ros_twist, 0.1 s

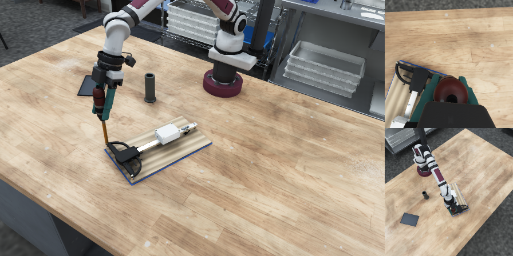R 573 -141 918, 35 -5 -94, -15 -99 0, 32. Camera 1030 378 1448, -68 -33 -66, -50 86 8

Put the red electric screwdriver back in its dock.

twist: {linear: {x: 0.000, y: 0.001, z: 0.005}, angular: {x: 0.00, y: 0.00, z: 0.00}}
gripper: {position: 0.022}
